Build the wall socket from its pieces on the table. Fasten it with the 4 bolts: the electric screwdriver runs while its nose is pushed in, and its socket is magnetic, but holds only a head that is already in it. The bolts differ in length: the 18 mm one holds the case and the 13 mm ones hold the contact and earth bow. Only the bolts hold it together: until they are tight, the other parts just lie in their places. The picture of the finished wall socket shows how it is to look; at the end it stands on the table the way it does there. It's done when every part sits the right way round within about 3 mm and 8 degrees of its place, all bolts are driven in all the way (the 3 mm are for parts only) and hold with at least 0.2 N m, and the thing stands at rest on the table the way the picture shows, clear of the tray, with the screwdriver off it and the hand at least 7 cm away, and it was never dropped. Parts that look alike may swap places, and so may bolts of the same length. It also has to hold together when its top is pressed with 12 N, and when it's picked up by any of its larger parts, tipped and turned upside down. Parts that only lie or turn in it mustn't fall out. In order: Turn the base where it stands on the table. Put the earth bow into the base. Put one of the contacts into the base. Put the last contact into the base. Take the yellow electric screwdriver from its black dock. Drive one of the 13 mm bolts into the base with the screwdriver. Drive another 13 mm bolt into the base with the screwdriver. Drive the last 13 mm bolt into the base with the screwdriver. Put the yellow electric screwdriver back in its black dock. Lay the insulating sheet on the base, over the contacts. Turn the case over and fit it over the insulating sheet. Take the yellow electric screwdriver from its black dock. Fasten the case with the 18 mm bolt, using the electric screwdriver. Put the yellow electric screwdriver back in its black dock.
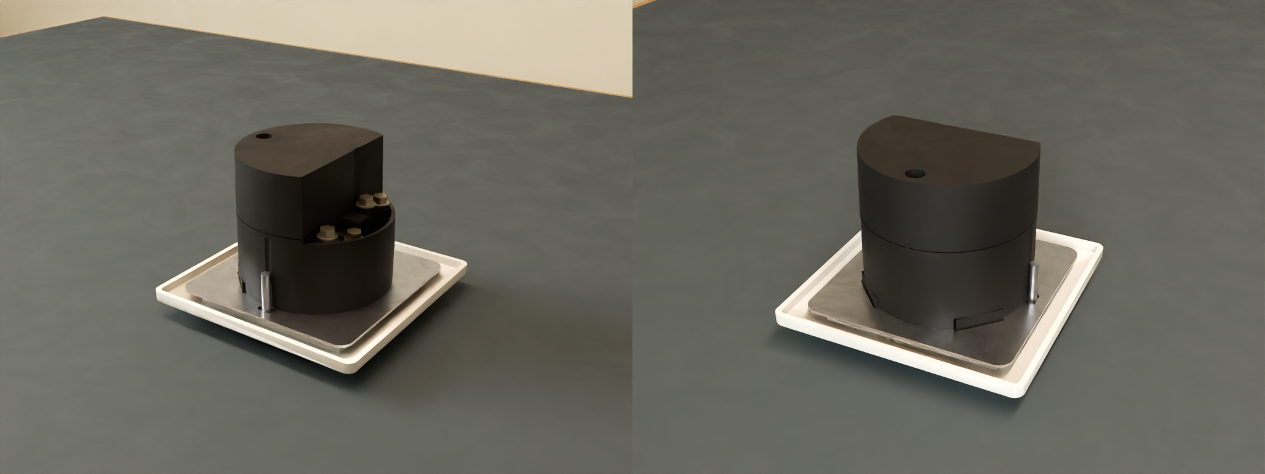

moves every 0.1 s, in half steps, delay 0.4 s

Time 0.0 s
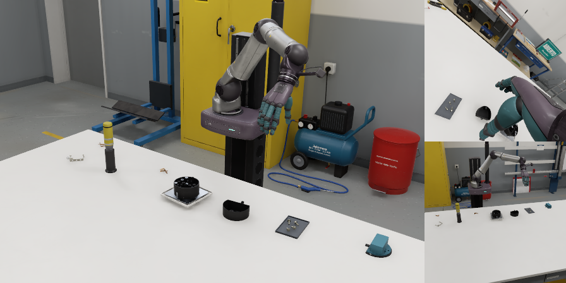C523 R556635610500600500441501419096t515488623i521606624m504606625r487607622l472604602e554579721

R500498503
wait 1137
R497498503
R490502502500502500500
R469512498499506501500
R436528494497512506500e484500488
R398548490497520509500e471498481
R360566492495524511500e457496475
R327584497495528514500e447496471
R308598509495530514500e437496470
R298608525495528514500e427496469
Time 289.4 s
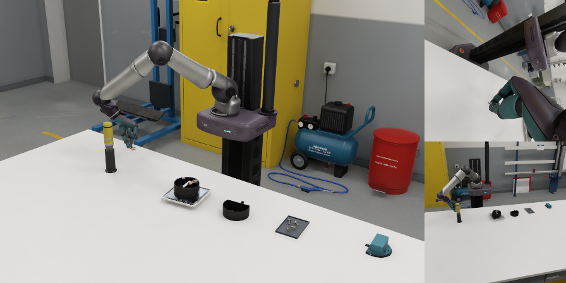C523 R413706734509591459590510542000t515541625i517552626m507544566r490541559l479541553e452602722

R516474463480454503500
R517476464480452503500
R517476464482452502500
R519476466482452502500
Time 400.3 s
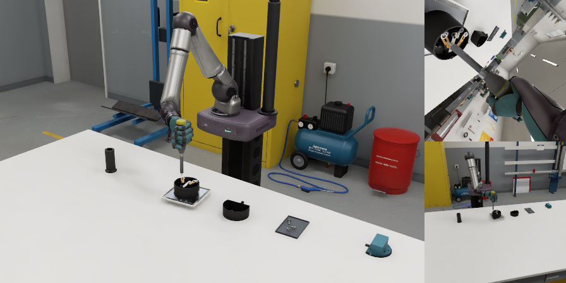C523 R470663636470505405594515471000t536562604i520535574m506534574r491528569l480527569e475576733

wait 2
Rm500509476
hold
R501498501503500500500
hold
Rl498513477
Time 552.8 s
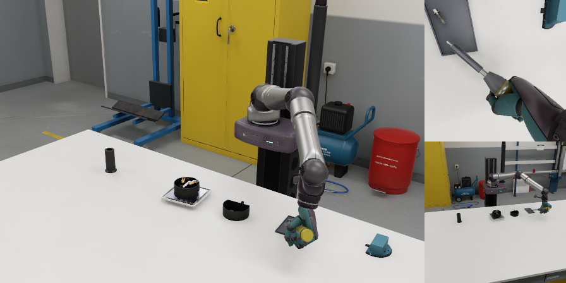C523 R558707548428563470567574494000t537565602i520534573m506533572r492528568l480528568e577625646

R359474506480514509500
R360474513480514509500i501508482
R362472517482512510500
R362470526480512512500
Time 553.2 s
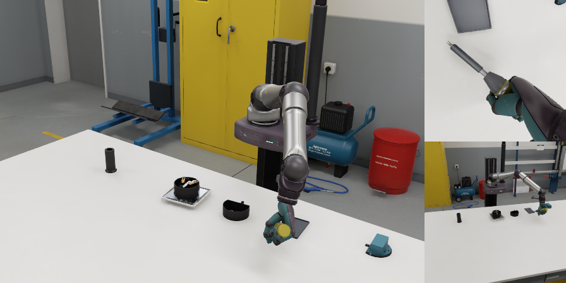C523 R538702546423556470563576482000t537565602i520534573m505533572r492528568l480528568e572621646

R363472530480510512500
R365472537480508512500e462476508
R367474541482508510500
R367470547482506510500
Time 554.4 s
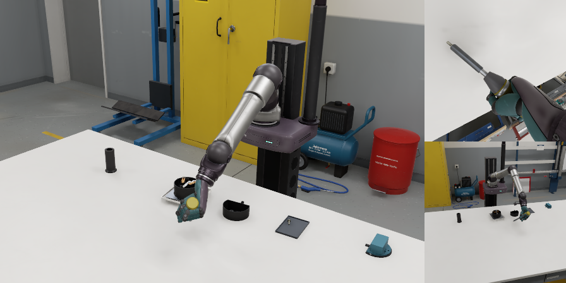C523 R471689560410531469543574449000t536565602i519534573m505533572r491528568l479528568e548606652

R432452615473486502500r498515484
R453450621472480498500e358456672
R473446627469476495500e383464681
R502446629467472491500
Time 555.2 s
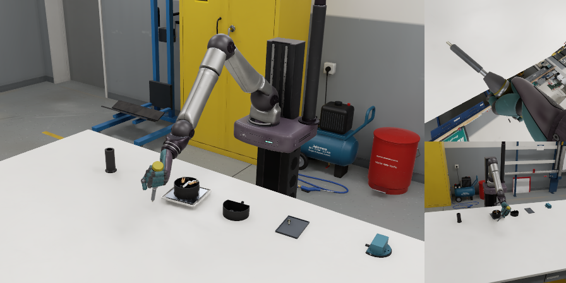C523 R444676593413516453546560434000t536565603i519534573m505533572r491528569l479528568e508587688

R593460603473468477500t497509494
R598464594475468477500
R600470587475470477500
R592482574480474478500
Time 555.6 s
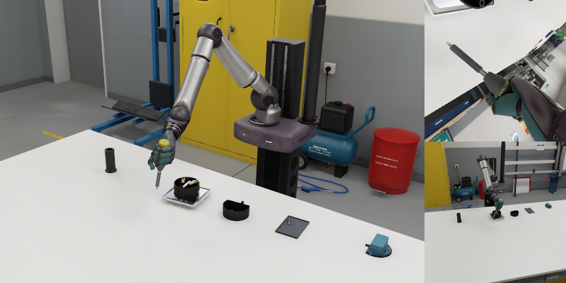C523 R450668612423511437560544433000t536565602i519534573m505533572r491528568l479528567e500583717

R578496560483480481500
R558510541488486486500
R537522527493490490500
R520526514
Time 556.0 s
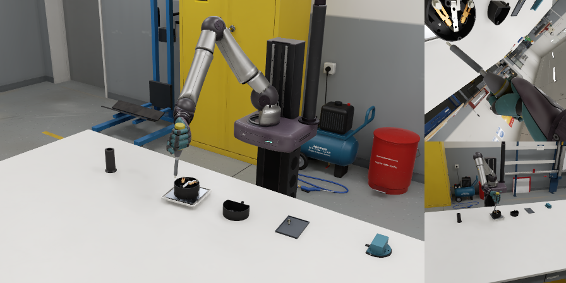C523 R465661628436508424575526440000t536565602i519534573m505533572r491528568l479528567e504579734

R510524507
R503516503
Rm500512484
R501502501t498509495
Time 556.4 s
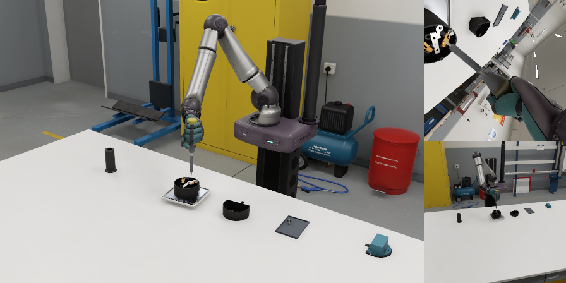C523 R476661636444506417582515445000t536565602i519534573m505533572r491528568l479528567e505579739

hold
Rl499513479
hold
hold
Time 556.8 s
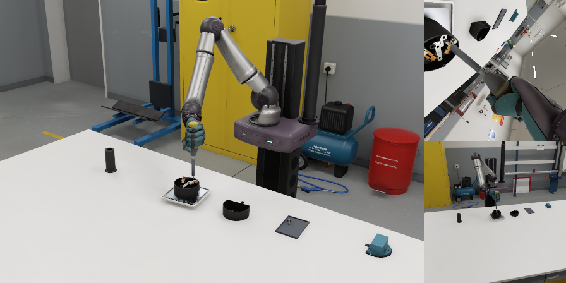C523 R477665636445506417583514446000t536565602i519534573m505533572r491528568l479528567e502581739

Re508492483
Re517480459
Rl498513479e525472439
Re532470429
Re534474427
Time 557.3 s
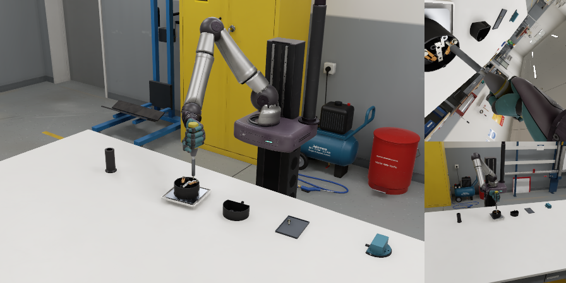C523 R477665636445506417583514446000t537565603i519534573m506533572r491528568l480528567e502582739

Rt497509493i503508482e534478430
Re532482431
Rm500512485r499514484e531486433
Re531488433
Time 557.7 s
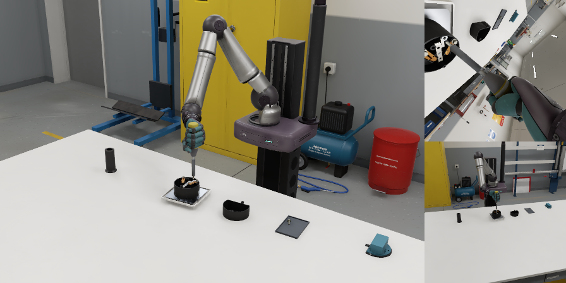C523 R477665636445506417583514446000t537565603i519534573m506533572r491528568l479528567e505578732

Ri502508482e526492447
hold
Rt497508495
hold
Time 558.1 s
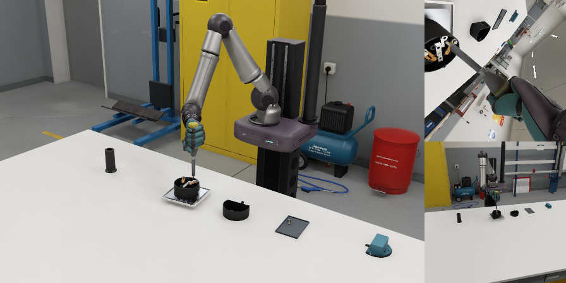C523 R477665636445506417583514446000t537566601i520534572m506533572r491529568l479528567e510575721

Rt497508496
hold
hold
hold
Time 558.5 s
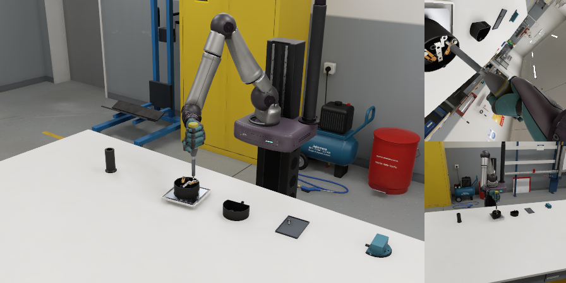C523 R477665636445506417583514446000t536566601i520534572m506533572r492529568l479528567e513574714

hold
Rr498514484
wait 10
Rt498509494
hold
hold
hold
hold
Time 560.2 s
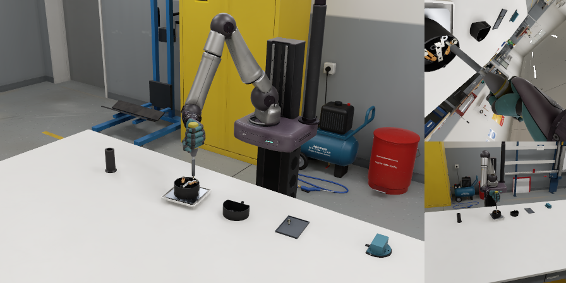C523 R477665636445506417583514446000t537565602i520534572m506533572r491528568l479528567e513574714

hold
hold
Rt497509495
hold
hold
Rm500513485
hold
hold
hold
Ri501508482
Rt497509494
hold
Ri502508482
Rt497509494
Rm499512485
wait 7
Rm500512485
hold
hold
hold
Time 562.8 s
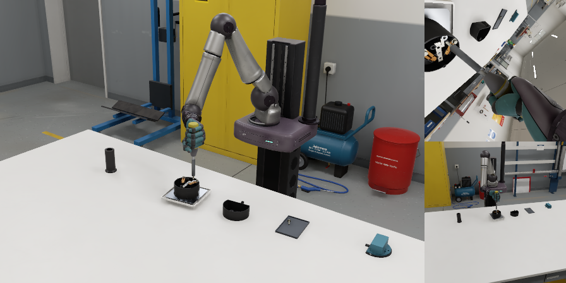C523 R477665636445506417583514446000t536565602i519534573m505533572r491529568l479528567e513574714

hold
hold
hold
hold
Rm500512485
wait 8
R503500503
R504502504
R506504506i503508482
hold
hold
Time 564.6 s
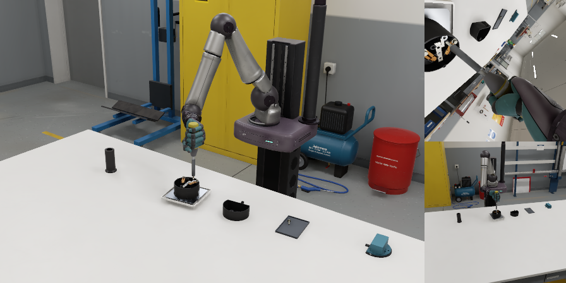C523 R477665636445506417583514446000t536565602i519534573m505533572r491529568l479528567e513574714

R503500503
Ri502508482
hold
hold
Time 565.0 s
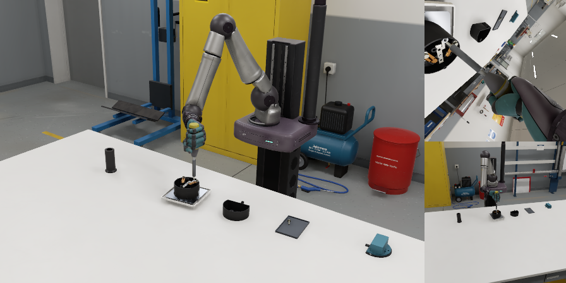C523 R478666637445506417583514446000t536565602i520534573m505533572r491528568l479528567e512574714

hold
Rr498514483
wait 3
Rm501512485
hold
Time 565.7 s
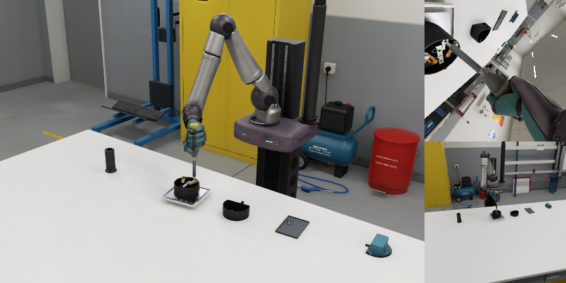C523 R478666637445506417583514446000t536565602i520534573m505533572r491528568l479528567e512574714

hold
Rm500512485
hold
hold
hold
hold
Rr499515484
hold
hold
Rm499512485
hold
hold
hold
hold
hold
hold
hold
Rr498514484
hold
hold
Rm500512485
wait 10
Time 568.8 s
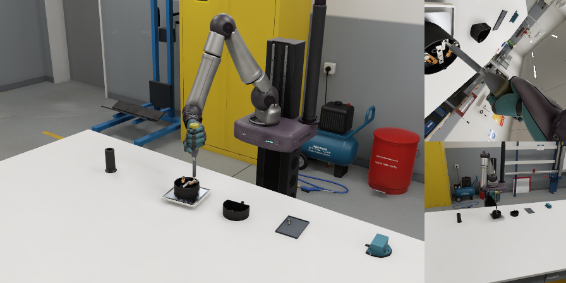C523 R478666637445506417583514446000t536565602i520534573m505533572r491528568l479528567e512574714

hold
hold
Rt498509495
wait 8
R503498500
R503500500t497509493
R503504500
R503506500
R501506501
R500506500l499513479
R500506500
